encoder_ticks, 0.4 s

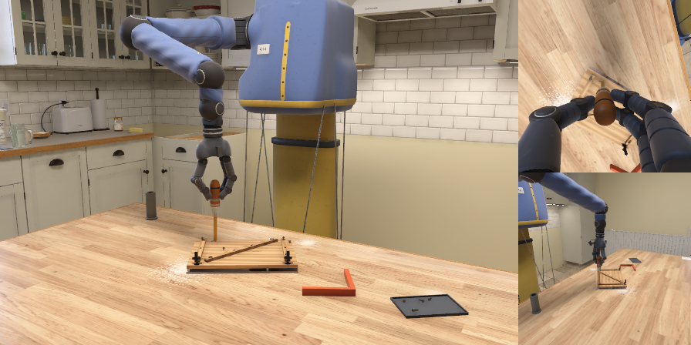R joints 87 8 -111 89 -69 -1 21, 712 114 185, -3 0 -100, -87 49 3, 18, tips 0 -25 175, 15 18 177, -15 14 176. Torso joints 893. Base. Camera 1844 990 523, -83 -52 -19, -53 85 0
3043,2135,790,3066,1260,2040,2288,18,0,-25,175,15,18,177,-15,14,176,893,0,0,2048

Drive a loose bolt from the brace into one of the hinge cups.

3042,2125,793,3059,1257,2040,2292,4,0,-5,167,15,-2,168,-15,2,171,893,0,0,2048
